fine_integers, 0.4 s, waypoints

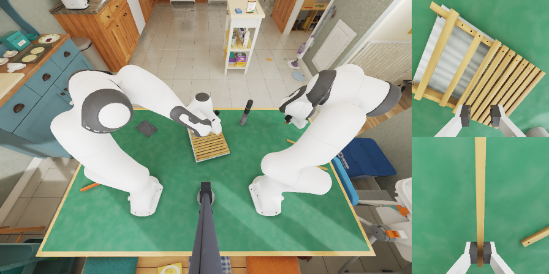R 517 -616 829, -2 -2 -100, -91 -41 2, 7. L 409 -16 904, 3 -12 -99, -68 -73 7, 27. Head 0 60. Camera -93 0 1656, 50 0 -87, 0 -100 0
51673,-61616,82894,26196,-16871,-63,672,40944,-1633,90363,28305,-11129,1000,2686,-12,10479

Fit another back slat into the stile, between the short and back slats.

51660,-61530,89443,28795,-12568,-384,0,41644,-425,93495,29293,-4716,1066,2686,-23,10488
